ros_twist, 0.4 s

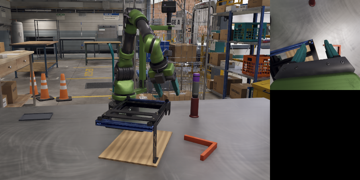R 357 -149 186, 8 47 -88, 96 20 19, 62. Camera 859 -1052 431, -58 78 -22, 80 60 0

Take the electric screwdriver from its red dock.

twist: {linear: {x: 0.000, y: 0.224, z: -0.020}, angular: {x: 0.46, y: 0.13, z: -0.10}}
gripper: {position: 0.062}
